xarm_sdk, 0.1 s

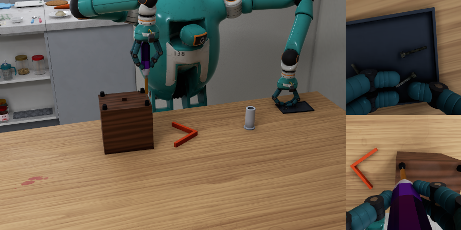R 467 -258 1105, -3 -4 -100, 4 -100 4, 21, tips 0 -18 145, 12 19 146, -12 20 146. L 282 419 762, 0 0 -100, -29 -96 0, 7, tips 0 13 129, 12 -12 130, -12 -12 130. Base. Camera 1937 -558 1650, -86 23 -45, 26 96 -1
right.set_servo_cartesian([467.4, -258.3, 1105.0, 177.7, 1.7, 2.4])
right.set_gripper_position(140)
right.move_thumb(0.0, -18.4, 144.8)
right.move_index(11.5, 18.6, 146.1)
right.move_middle(-11.5, 20.4, 146.4)
left.set_servo_cartesian([282.5, 419.3, 762.0, -179.8, 0.2, -17.1])
left.set_gripper_position(49)
left.move_thumb(0.0, 12.8, 129.3)
left.move_index(11.5, -11.7, 130.3)
left.move_middle(-11.5, -11.6, 130.4)
base.move(0.0, 0.0, 0.0)

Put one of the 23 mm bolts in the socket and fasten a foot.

right.set_servo_cartesian([466.4, -258.2, 1102.0, 177.7, 1.6, 2.4])
right.set_gripper_position(39)
right.move_thumb(0.0, 6.7, 132.8)
right.move_index(11.5, -3.4, 137.0)
right.move_middle(-11.5, -2.9, 137.2)
left.set_servo_cartesian([281.5, 419.4, 760.0, -179.8, 0.2, -17.1])
left.set_gripper_position(0)
left.move_thumb(0.0, 8.3, 129.5)
left.move_index(11.5, -7.0, 130.3)
left.move_middle(-11.5, -6.9, 130.4)
